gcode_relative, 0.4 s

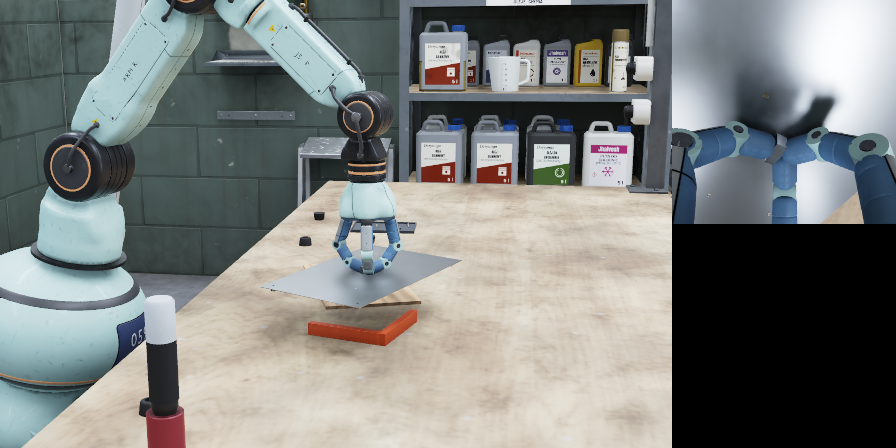R 465 -80 847, 2 -3 -100, 91 -41 3, 3, tips 0 -16 132, 5 4 132, -5 4 132. Base. Camera 687 -1530 1244, -18 96 -21, 98 18 -1

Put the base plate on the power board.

G91 G1 X-13.9 Y67.7 Z1.7 A-0.1 B-0.1 C12.4 S0.0
